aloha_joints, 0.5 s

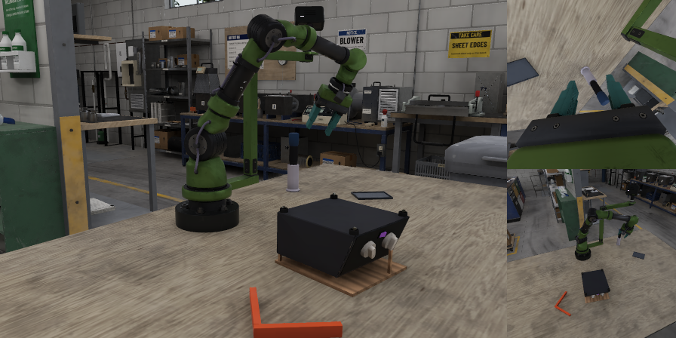R joints -17 28 57 91 -27 100 -93, 120 359 234, -47 -2 -88, -63 -69 35, 54. Camera 821 -805 378, -62 76 -20, 77 64 0
[-0.290, 0.481, 0.997, 1.584, -0.479, 1.749, -1.629, 0.57]

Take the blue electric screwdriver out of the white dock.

[-0.423, 0.543, 1.081, 1.526, -0.543, 1.711, -1.781, 0.57]
